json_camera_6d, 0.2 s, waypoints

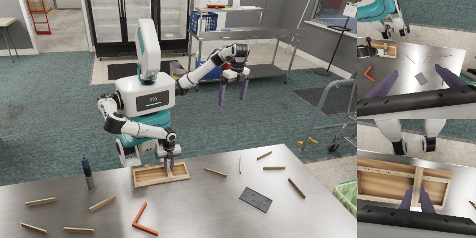R -56 297 1380, -3 84 55, 97 -11 22, 23. L 270 -94 1206, -3 83 55, 88 -25 42, 128. Base. Camera 1035, 3 -83 -55
{"right": {"position": [-0.056, 0.297, 1.380], "rotation": [-0.241, -0.537, 0.808, 0.970, -0.111, 0.216], "gripper": 0.023}, "left": {"position": [0.270, -0.094, 1.206], "rotation": [-0.483, -0.494, 0.723, 0.875, -0.245, 0.417], "gripper": 0.128}, "base": [0.000, 0.000, 0.000]}

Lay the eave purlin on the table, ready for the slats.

{"right": {"position": [-0.056, 0.298, 1.380], "rotation": [-0.242, -0.537, 0.808, 0.970, -0.111, 0.216], "gripper": 0.038}, "left": {"position": [0.270, -0.094, 1.205], "rotation": [-0.483, -0.494, 0.723, 0.875, -0.245, 0.417], "gripper": 0.128}, "base": [0.000, 0.000, 0.000]}
